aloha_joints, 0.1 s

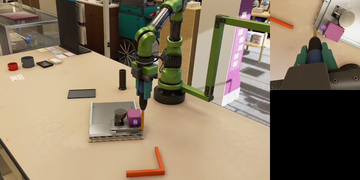R joints -47 15 -25 98 -16 81 -4, 360 170 204, 0 0 -100, 0 -100 0, 32. Camera 991 820 658, -60 -67 -44, -75 66 2
[-0.814, 0.259, -0.442, 1.711, -0.286, 1.421, -0.064, 0.34]

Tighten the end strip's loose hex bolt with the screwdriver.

[-0.812, 0.265, -0.441, 1.714, -0.280, 1.410, -0.063, 0.23]
